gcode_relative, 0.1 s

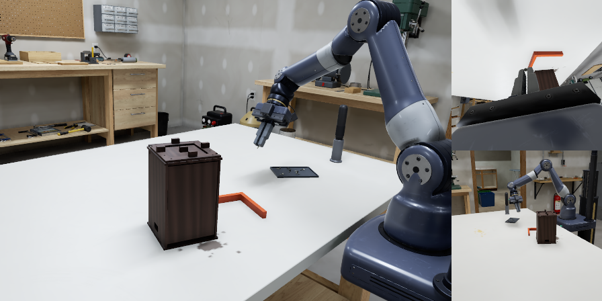R 536 -8 143, -4 59 -81, -100 -6 0, 6. Base. Camera -118 867 436, 64 -71 -29, -73 -68 6

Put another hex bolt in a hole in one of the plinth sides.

G91 G1 X-2.9 Y17.8 Z11.6 A-2.7 B-0.5 C1.0 S0.0
